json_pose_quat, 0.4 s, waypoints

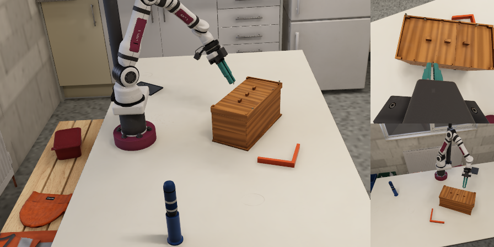R 396 141 180, 47 -24 -85, -48 -88 -3, 6. Camera 363 -1603 975, -8 87 -49, 100 5 -8
{"arm": {"position": [0.396, 0.141, 0.180], "rotation": [0.056, 0.930, -0.243, 0.269], "gripper": 0.006}}

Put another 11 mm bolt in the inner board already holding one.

{"arm": {"position": [0.401, 0.137, 0.170], "rotation": [0.067, 0.924, -0.248, 0.283], "gripper": 0.000}}
